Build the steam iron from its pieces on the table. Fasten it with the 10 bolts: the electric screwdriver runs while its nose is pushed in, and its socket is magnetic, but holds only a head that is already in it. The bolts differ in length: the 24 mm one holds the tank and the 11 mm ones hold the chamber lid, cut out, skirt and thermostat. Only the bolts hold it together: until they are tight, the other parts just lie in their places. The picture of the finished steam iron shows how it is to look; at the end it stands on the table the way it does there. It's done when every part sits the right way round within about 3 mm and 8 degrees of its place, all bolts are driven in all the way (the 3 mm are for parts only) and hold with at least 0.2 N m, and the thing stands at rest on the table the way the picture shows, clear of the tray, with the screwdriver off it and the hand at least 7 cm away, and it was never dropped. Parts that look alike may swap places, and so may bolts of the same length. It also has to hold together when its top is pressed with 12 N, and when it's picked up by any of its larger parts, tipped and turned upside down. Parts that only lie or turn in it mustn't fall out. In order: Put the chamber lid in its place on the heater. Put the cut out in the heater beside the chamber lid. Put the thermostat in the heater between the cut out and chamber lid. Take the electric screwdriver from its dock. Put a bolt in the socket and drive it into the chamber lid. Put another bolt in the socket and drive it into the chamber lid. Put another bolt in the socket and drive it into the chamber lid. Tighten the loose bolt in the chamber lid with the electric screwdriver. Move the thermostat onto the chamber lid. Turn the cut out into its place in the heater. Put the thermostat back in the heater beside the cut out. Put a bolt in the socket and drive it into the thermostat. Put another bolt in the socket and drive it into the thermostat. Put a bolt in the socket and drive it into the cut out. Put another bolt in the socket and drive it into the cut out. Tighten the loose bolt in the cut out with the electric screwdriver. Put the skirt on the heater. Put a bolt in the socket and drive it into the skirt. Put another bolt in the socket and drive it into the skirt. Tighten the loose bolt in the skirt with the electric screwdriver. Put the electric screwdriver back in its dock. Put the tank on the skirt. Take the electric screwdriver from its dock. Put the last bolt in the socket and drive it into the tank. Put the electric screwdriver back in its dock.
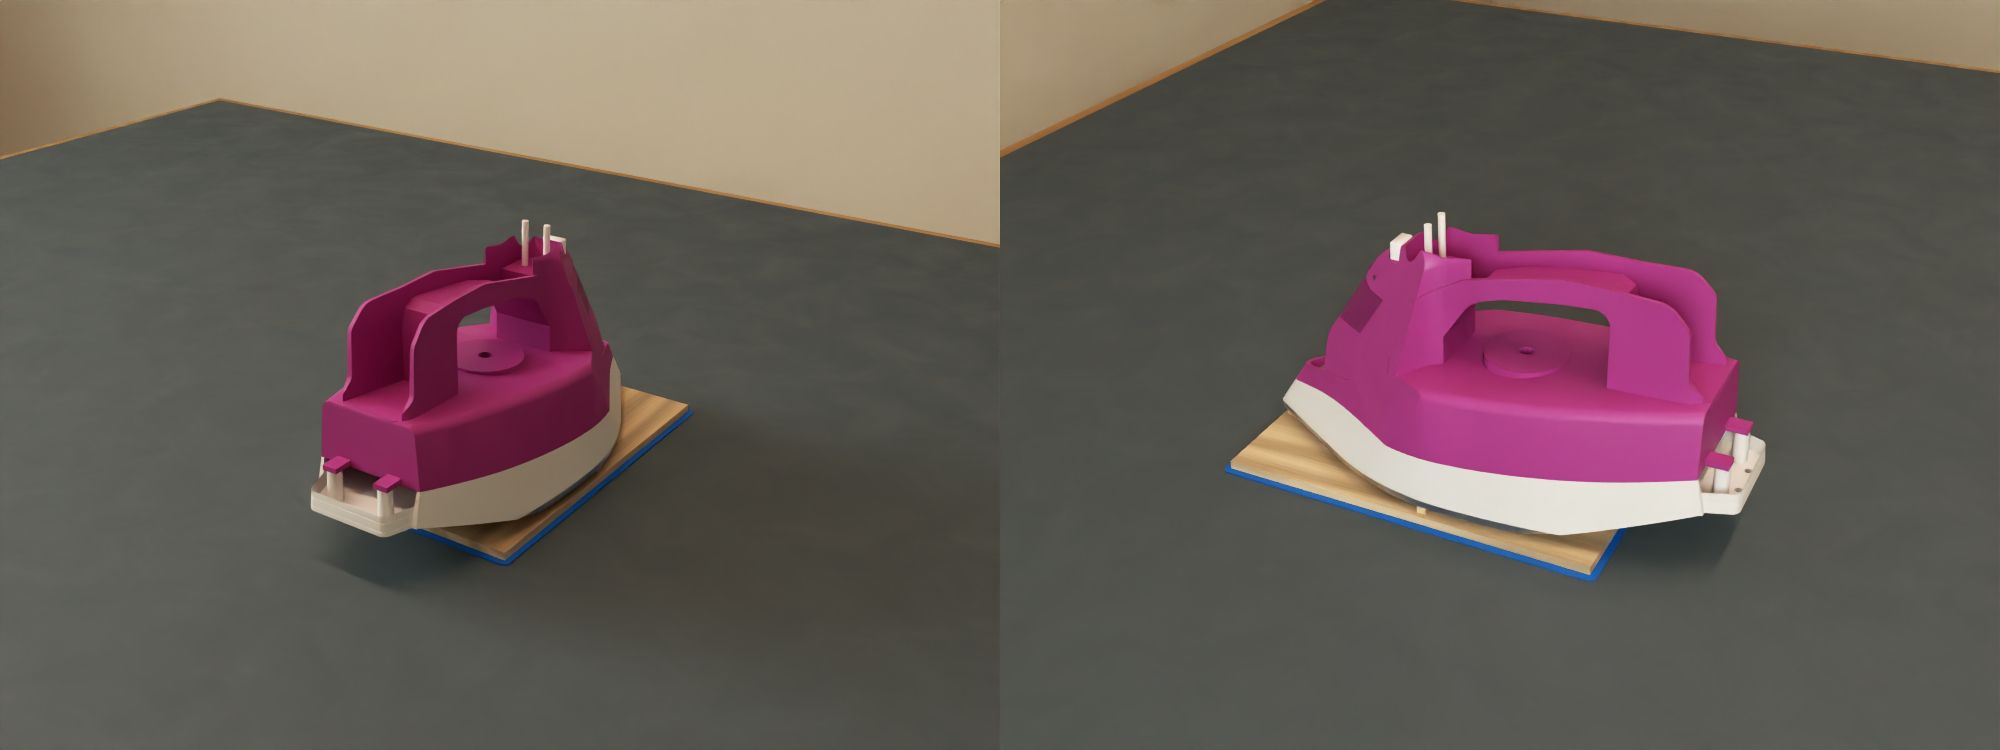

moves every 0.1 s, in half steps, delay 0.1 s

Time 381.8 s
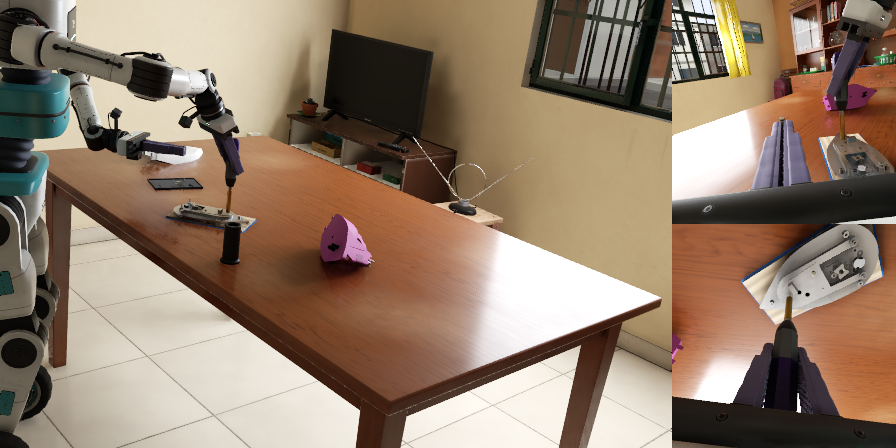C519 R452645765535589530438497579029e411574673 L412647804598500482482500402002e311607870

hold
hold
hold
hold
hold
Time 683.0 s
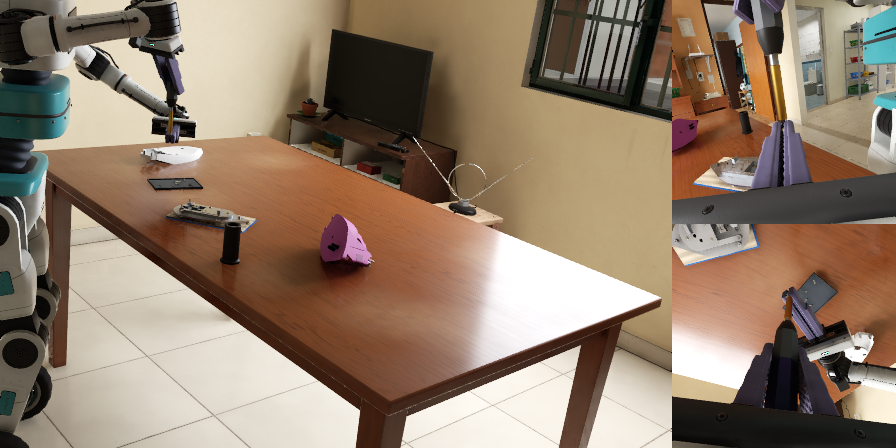C519 R402604806525589539417499556029e408547709 L401639802510501401400500490003e327603870

L502488502
L502490502
L500492502
hold
L500494502
L500500502
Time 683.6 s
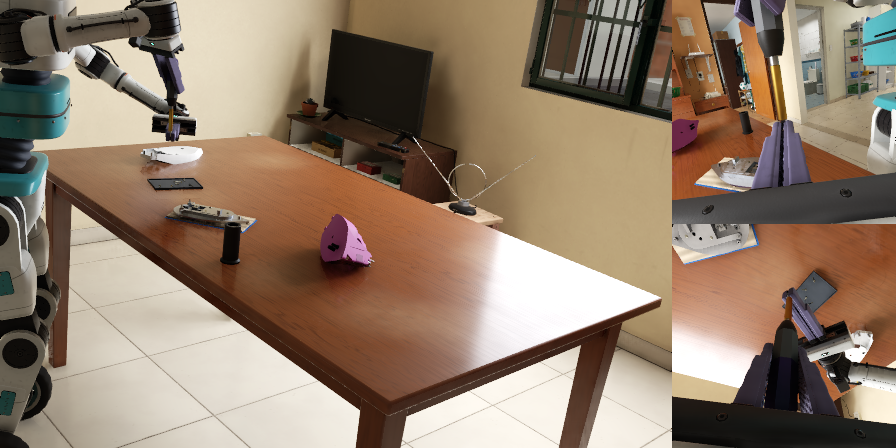C519 R402603807526588540417499556029e408546709 L401638803510502401400500490002e326602871

L498508500
L496510496
hold
hold
hold
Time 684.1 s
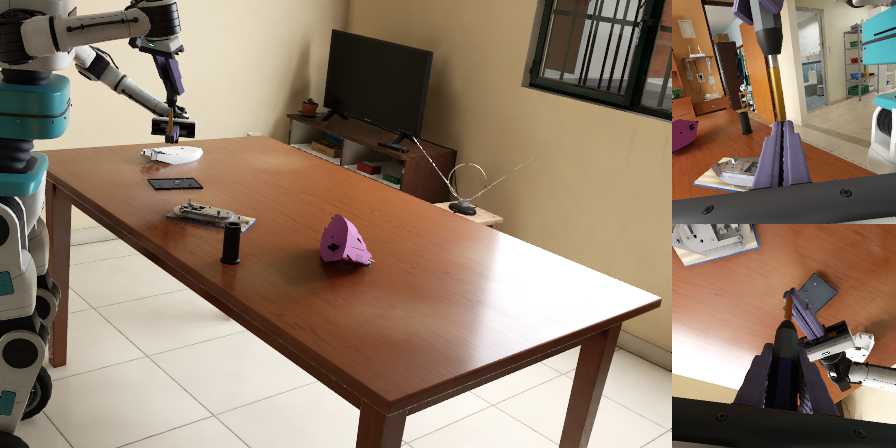C519 R402604806526589539418499557029e408547709 L400640802510501401401500490002e327603870

hold
hold
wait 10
L500502502
L500510502
L500520502
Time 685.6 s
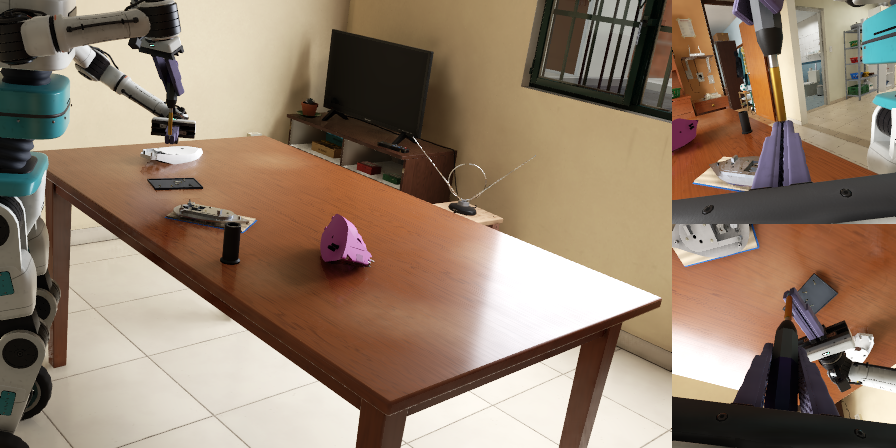C519 R402605806526589539417499556029e408547709 L400640802510501400400500490002e327603870

L500528500e509508493
L498526500
L498514500
hold
hold
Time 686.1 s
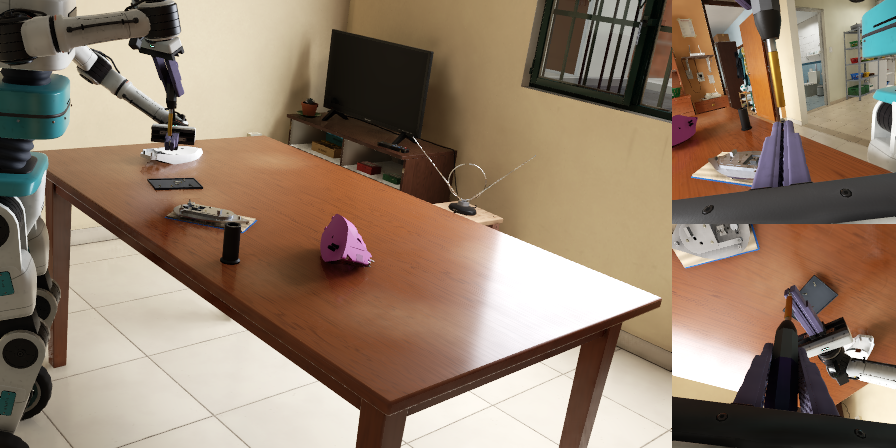C519 R402605806525589538417499556029e408547710 L400645803510500401401500490002e328605868

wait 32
L500500500500500500509
L500492496
L501482492
L501478494
L500482500500500500509
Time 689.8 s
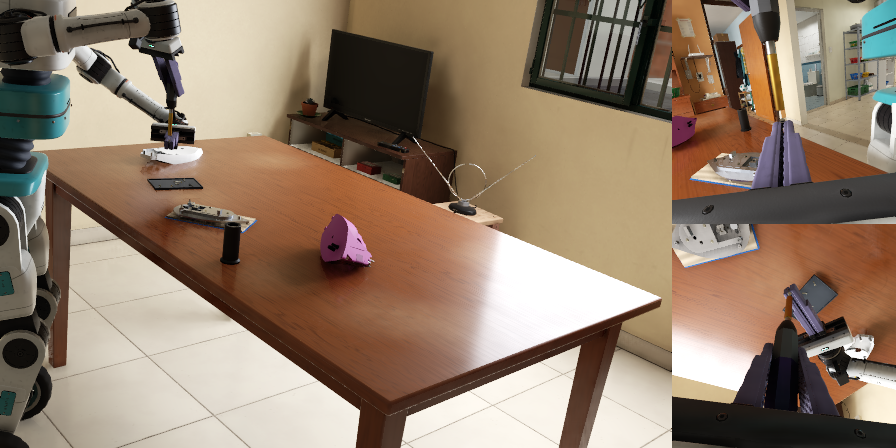C519 R402605806525589538417499556029e408547710 L400643802510500400400500490002e328605869

L500484500
L500486500
L502488500
L502490502
hold
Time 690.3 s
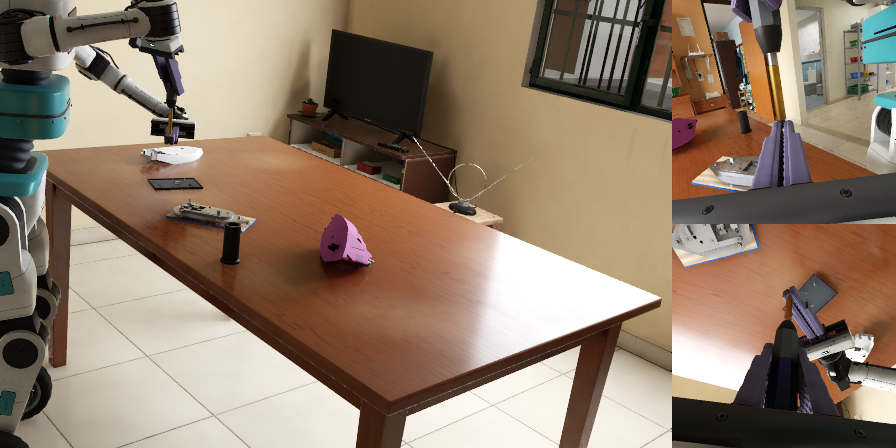C519 R402604806525589538417499556029e408547709 L400640802510501400400500490003e327603870

L502494502
hold
hold
hold
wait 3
L500496502498500500490
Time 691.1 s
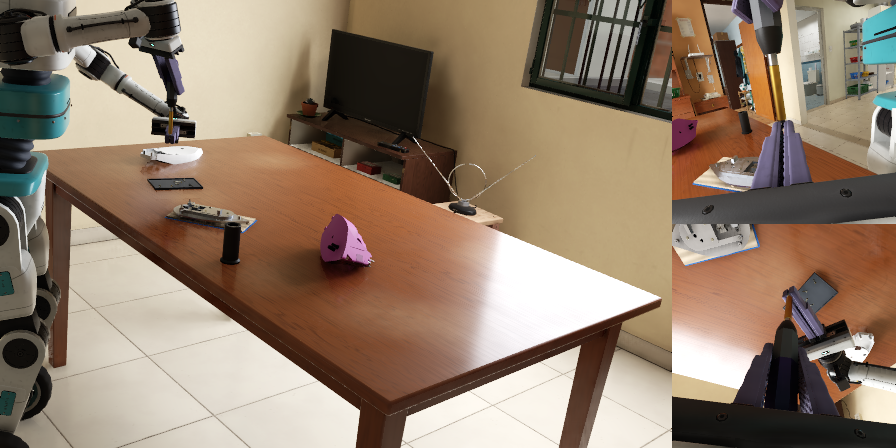C519 R402604806526589539417499556029e408547709 L400640802510501400400500490003e327603870

hold
L500492500
L500488500
L502484502
L502486502
hold
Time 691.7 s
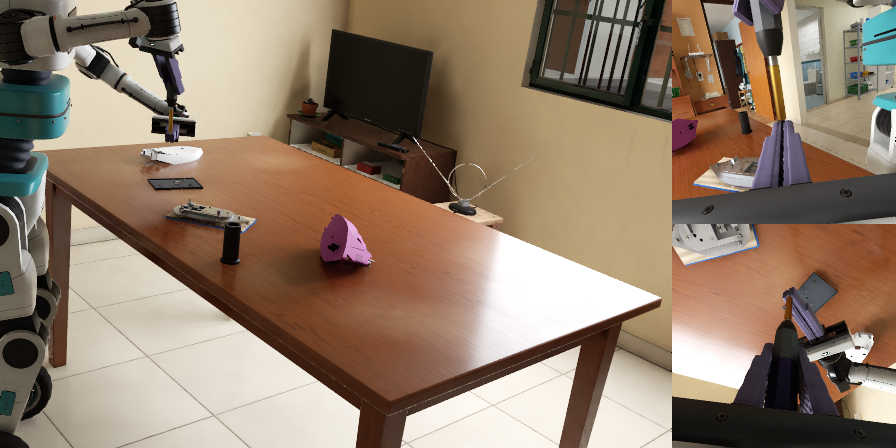C519 R402604807526588539417499556029e408547709 L400639802510502400400500490002e327602871

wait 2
L500494502
L500496502
L500504500
L498510496
hold
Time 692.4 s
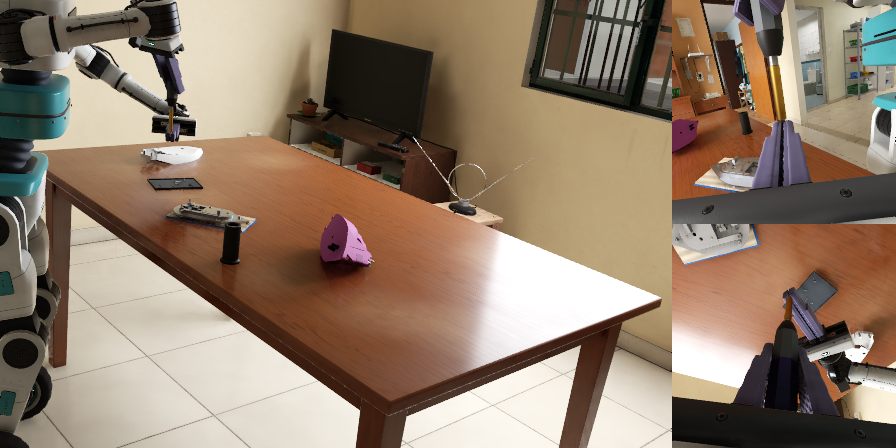C519 R402604807526588539417499556029e408547709 L401639802510502400400500490002e327602871

L498502500
hold
hold
hold
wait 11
L500506500
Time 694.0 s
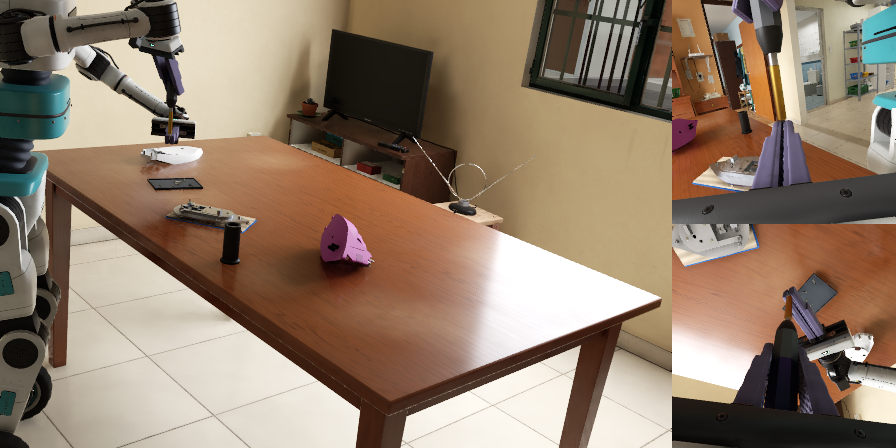C519 R402604806525589539417499556029e408547709 L400640802510501400400500490002e327603870

L498516502
L498526500
L500528498
L500520498
hold
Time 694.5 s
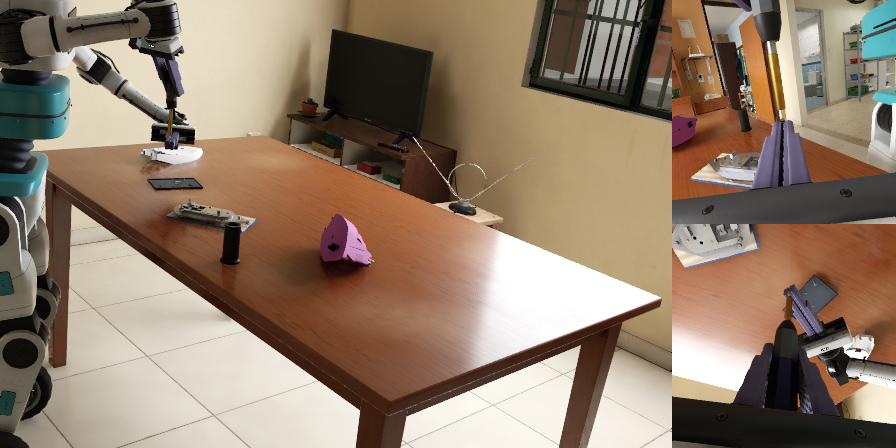C519 R402605806525589538417499556029e408547710 L400645802510500400400500490002e328606868

hold
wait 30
L500500500500500500509
L500492498
L498480496
L498476496
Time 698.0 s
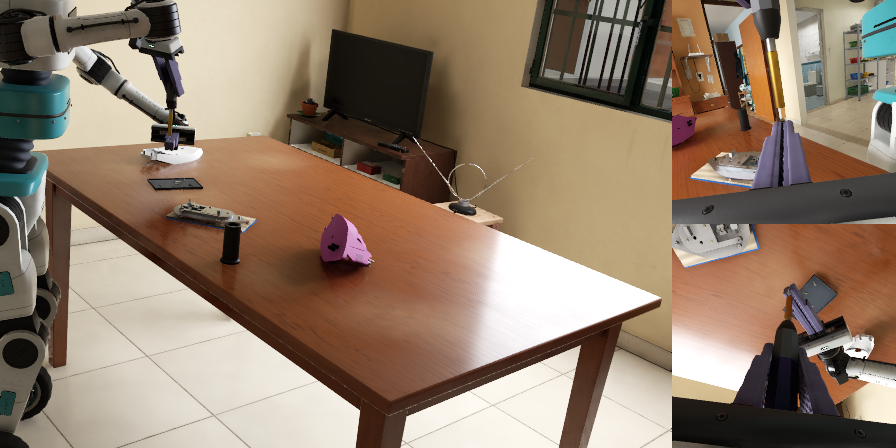C519 R402605806525589538417499556029e408547709 L400644802510500400400500490002e328606868

L500480498
L502484500500500500509
L502488500
L500490500
L500492502
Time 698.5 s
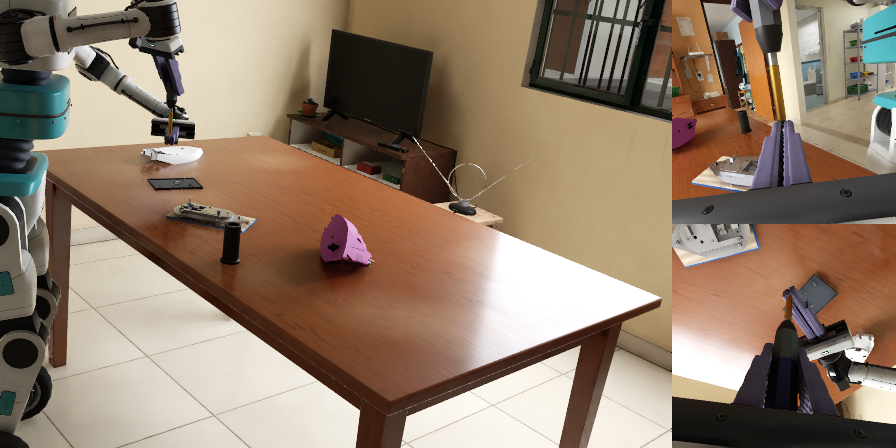C519 R402604806525589538417499556029e408547709 L400640801510502400400499490002e327603870

hold
L500494504
hold
hold
hold
hold
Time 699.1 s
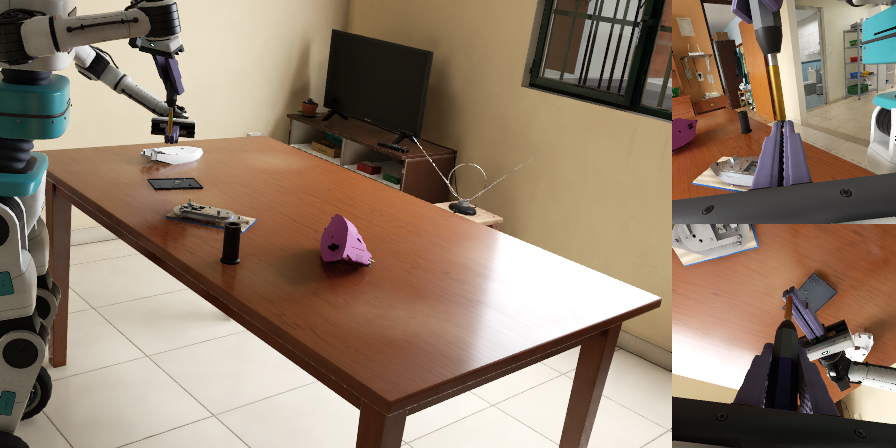C519 R402604806525589539417499556029e408547709 L400640802510501400400500490003e326603870

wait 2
L500496500498500500490
hold
L500494500
L500490500
L502486502
L502486502
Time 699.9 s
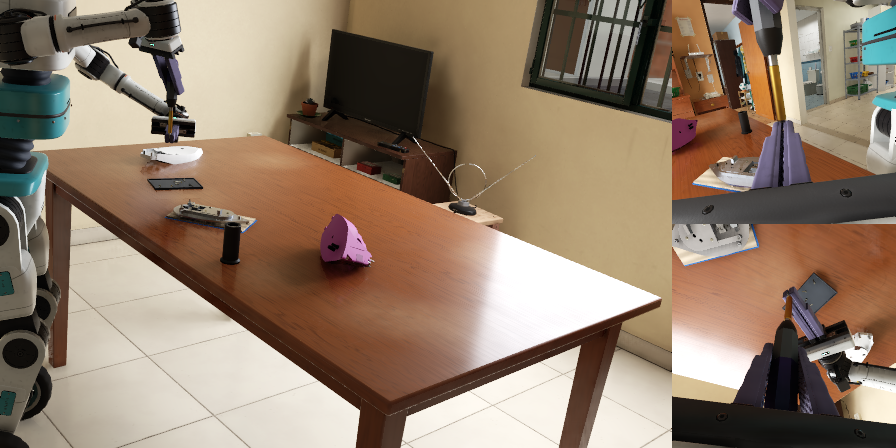C519 R402604806525589539417499556029e408547709 L400639802510502400400500490002e326603871

L502486502
hold
L502492502
L500492502
hold
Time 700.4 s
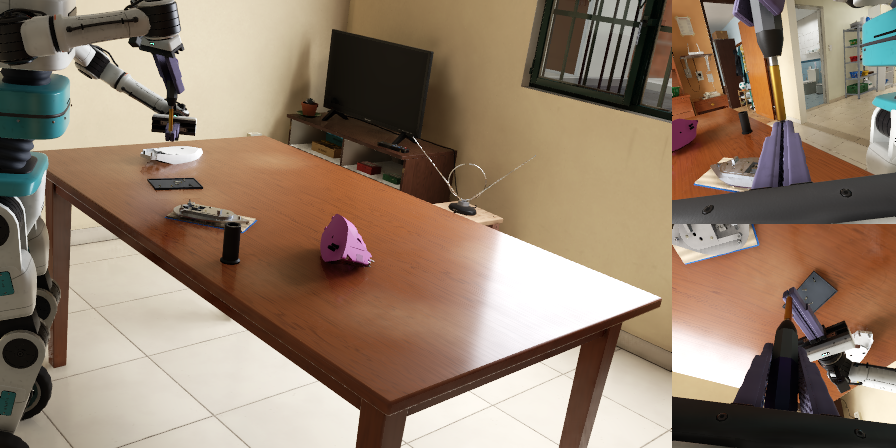C519 R402603807526588539417499556029e408546709 L400638803510502400400500490002e326602871

L500494502
L500500500
L498506500
L496510498e504502496
L496508498
hold
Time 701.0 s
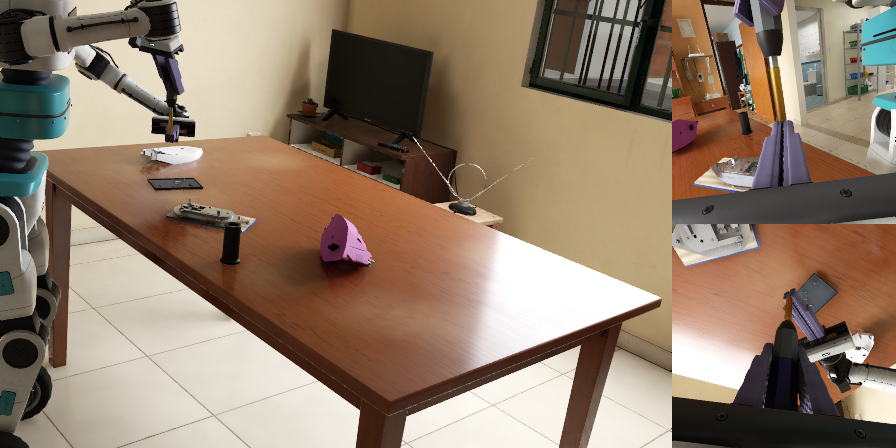C519 R402604806525589538417499556029e408547709 L400639802510501400400500490002e327602871

hold
hold
hold
hold
L500498500
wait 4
L500498500498500498500
hold
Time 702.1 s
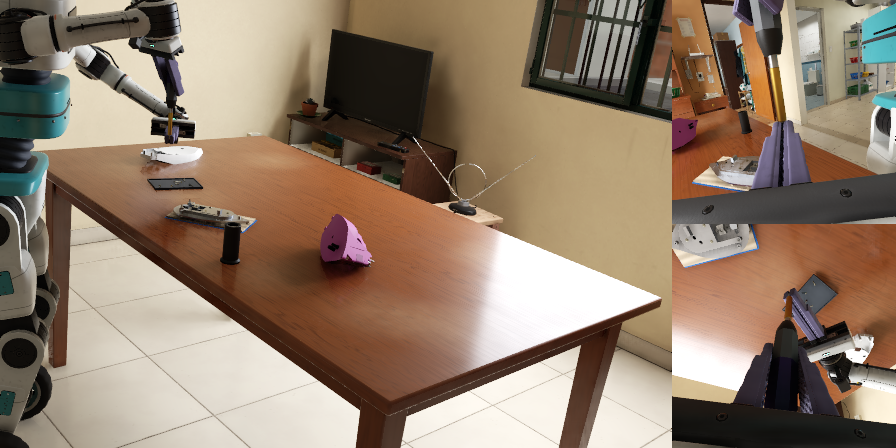C519 R402605806525589538417499556029e408547709 L400640802510501400400500490002e327602870

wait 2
L498500500
L500508500
L500518500
L500528500
L500528500
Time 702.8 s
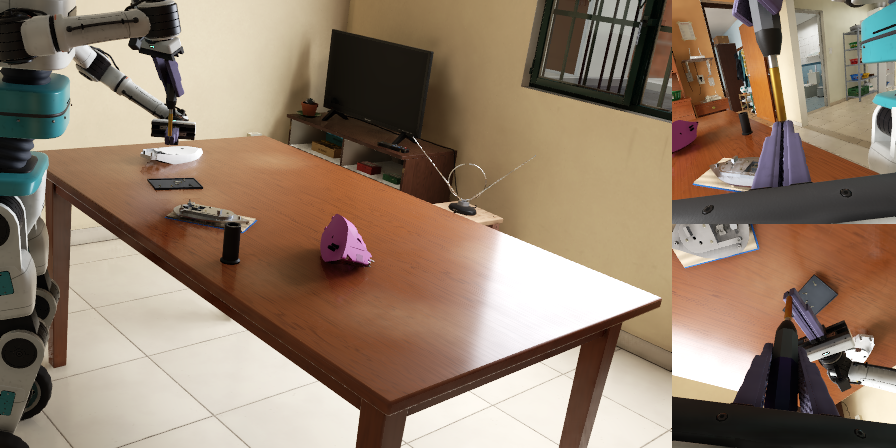C519 R402606806525589538418499557029e408547709 L400641802510500400400501490002e328604869

L498516500
L498506500
hold
hold
hold
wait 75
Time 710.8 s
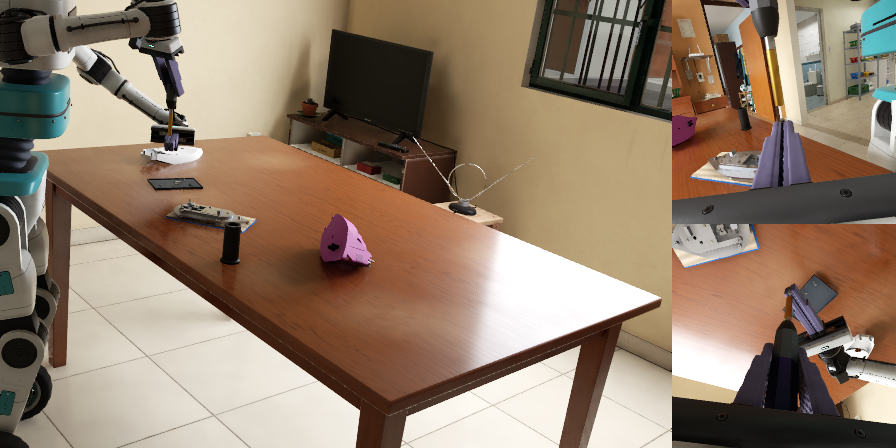C519 R402605806525589538417499556029e408547710 L400645802510500400400500490002e328605868

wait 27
L500498500500500500509
L500490498
L502482496
L502486496500500500509
L500492498500500500509
L500492500500500500509
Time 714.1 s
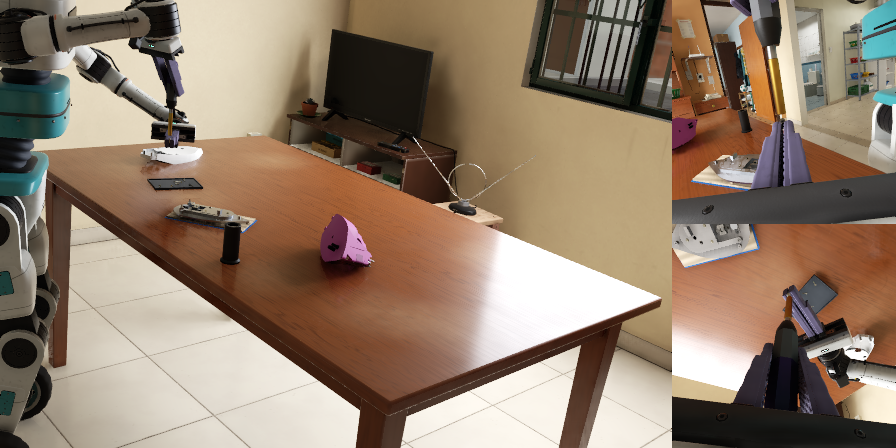C519 R402605806525589538417499556029e408547710 L400643802510500400400500490002e328604869

L500490500
L500490500500500500509
L500490502
L500490500
L500488500
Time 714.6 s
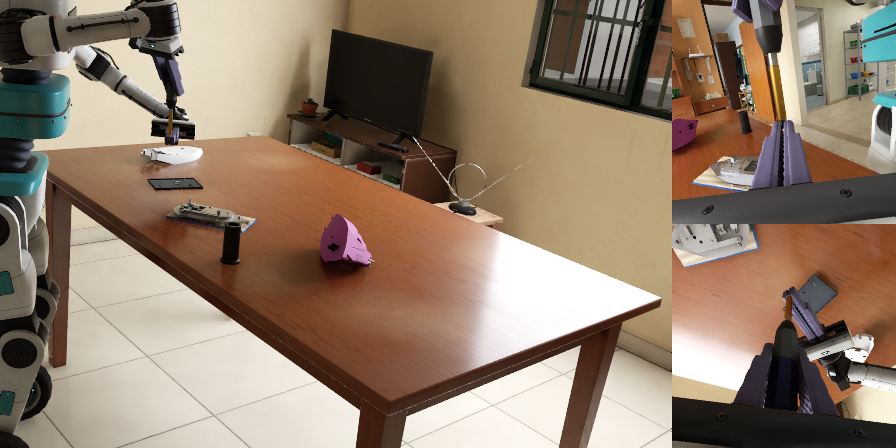C519 R402605806525589538417499556029e408547709 L400641802510501400400500490003e327603870

hold
hold
L500494502498500500509
L500496502
L500498500
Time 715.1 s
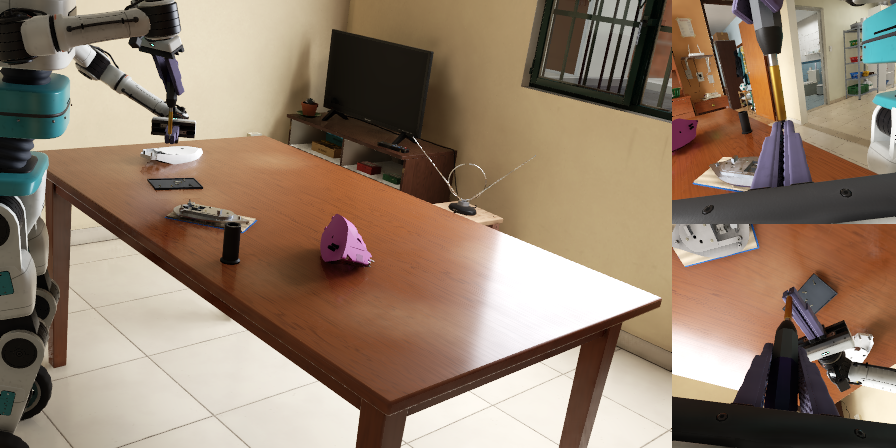C519 R402604806525589539417499556029e408547709 L400640802510501401400500490003e327603870

L500502500
L500506500
L500508500
hold
hold
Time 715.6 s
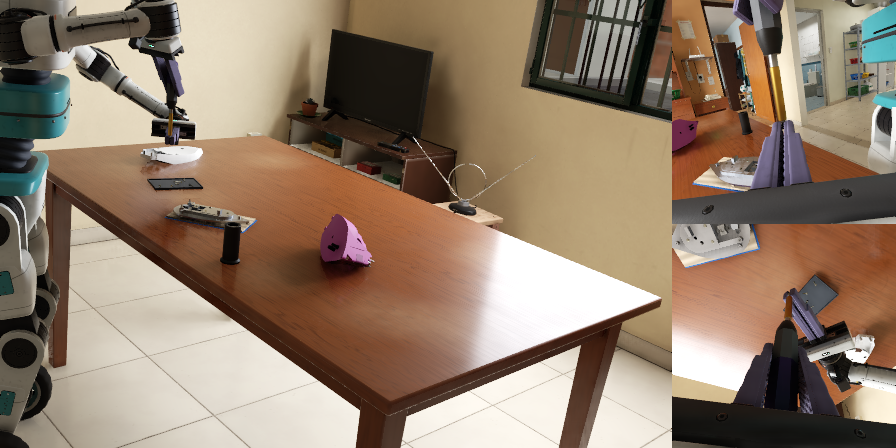C519 R402605806525589538417500556029e408547709 L400641802510500400400500490003e327603870

L498504500
hold
hold
hold
L500504500500500500490
L500512500
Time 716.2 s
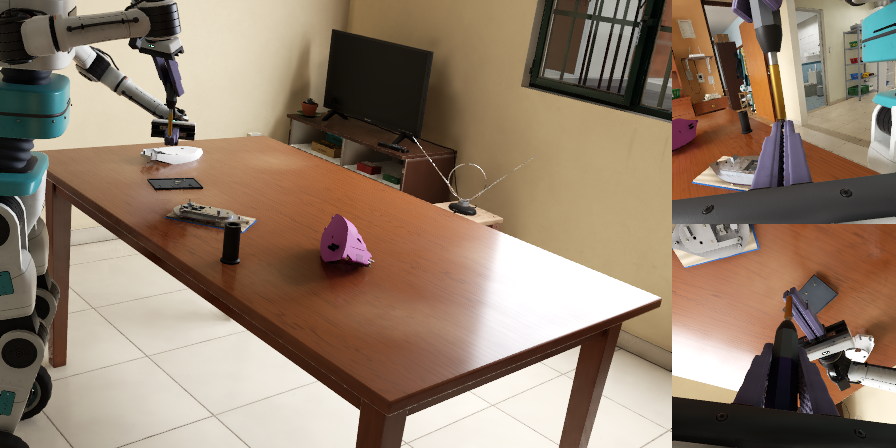C519 R402605806525589538417499556029e408547710 L400641802510500400400500490003e327604870

L500518500
L500518502
L500514502
L500508500
hold
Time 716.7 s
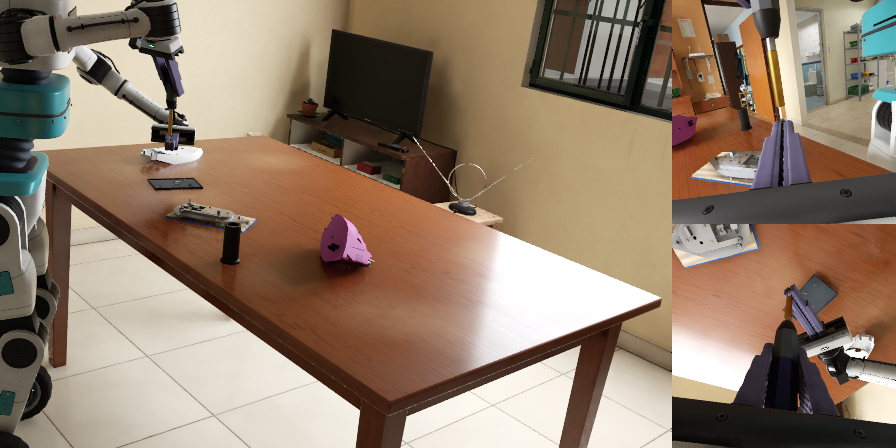C519 R402605806525589538417499556029e408547710 L400645803510500400400500490002e328606868

hold
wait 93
L500498500500500500509
L498490498
L498484496
L498484496
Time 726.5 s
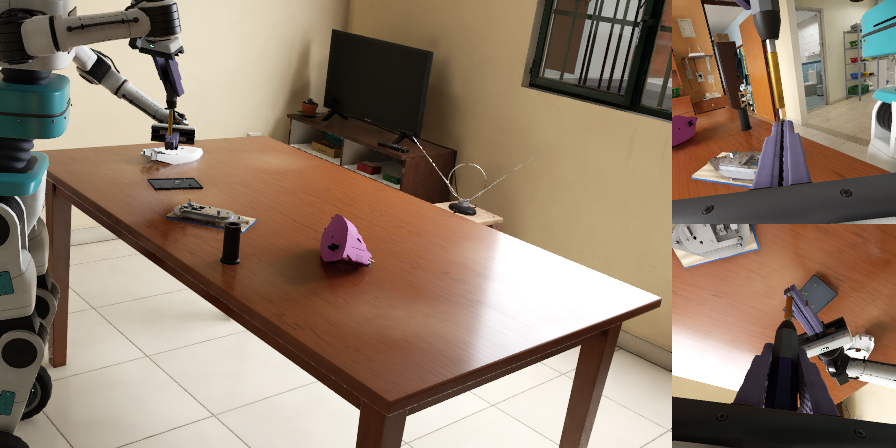C519 R402605806525589538417499556029e408547710 L400644802510501400400500490002e328605868

L500488498500500500509
L500492498500500500509
L500498500500500500509
L500500500
L500500500500500500509
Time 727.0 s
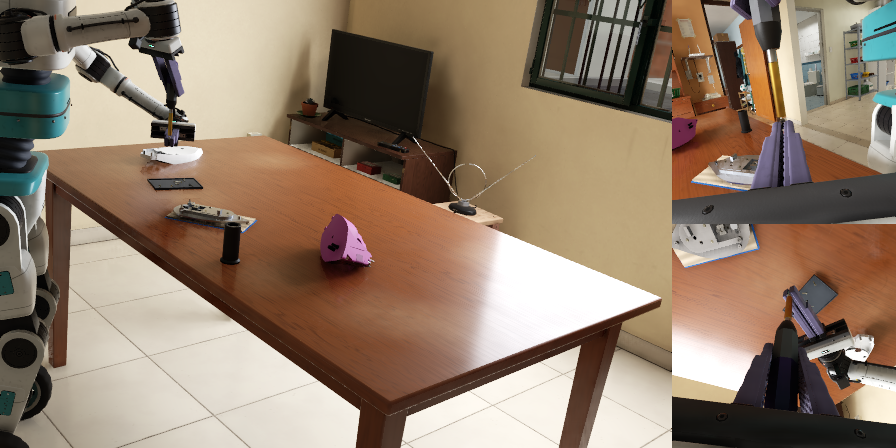C519 R402605806525589538417499556029e408547710 L400642802510501400400500490003e327604869

L498498498
L498496500
L500496500
L500494500
L500494500
L500494500
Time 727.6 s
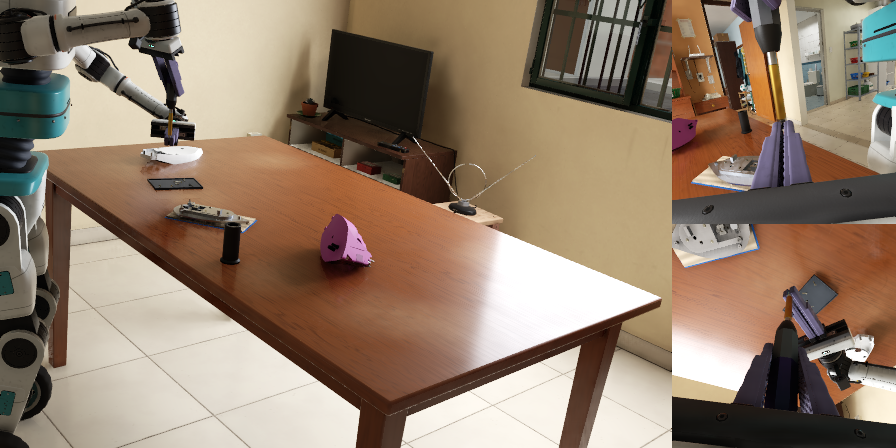C519 R402605806525589538417499556029e408547710 L400641802510501400400500490003e327604870

L502492500
L502492500
L502492500
hold
hold
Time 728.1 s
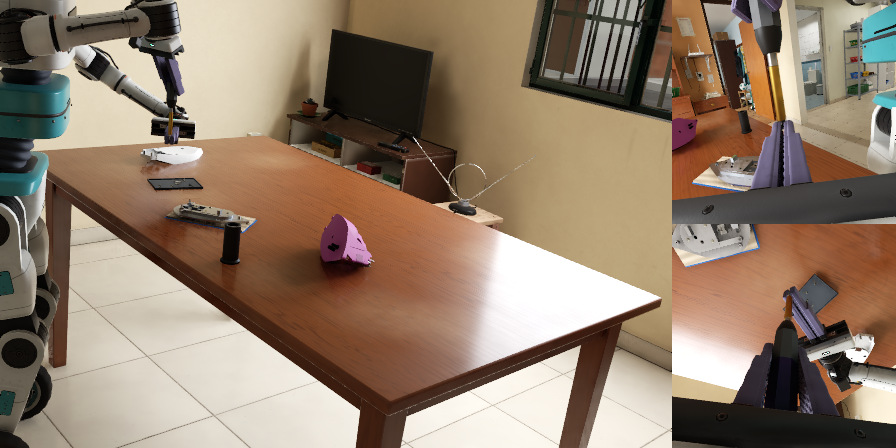C519 R402604806526589538417499556029e408547709 L400640802510501400400500490003e327603870

L500494502
hold
L500496502498500500509
L500496500
hold
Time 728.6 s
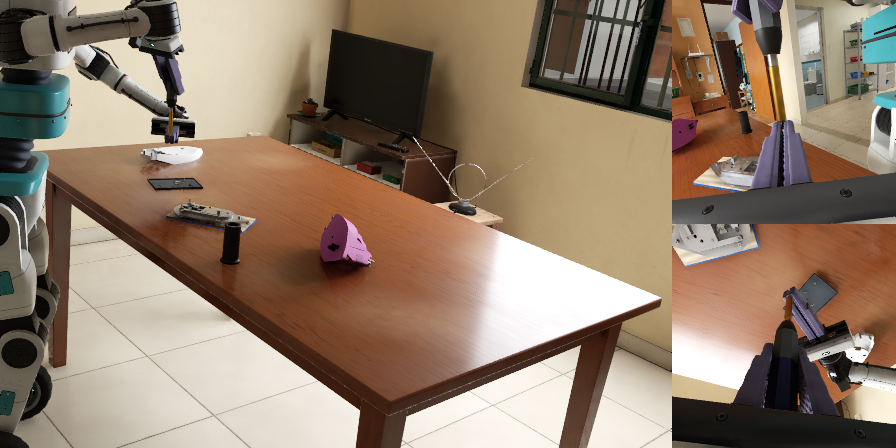C519 R402604806526589539417499556029e408547709 L400640802510501400400500490003e327603870

hold
hold
hold
hold
hold
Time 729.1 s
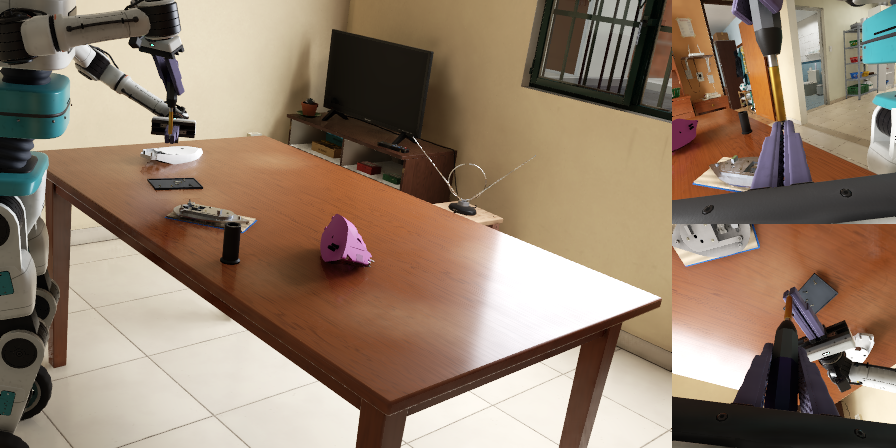C519 R402604806526589538417499556029e408547709 L400640802510501400400500490003e327603870

hold
hold
hold
hold
hold
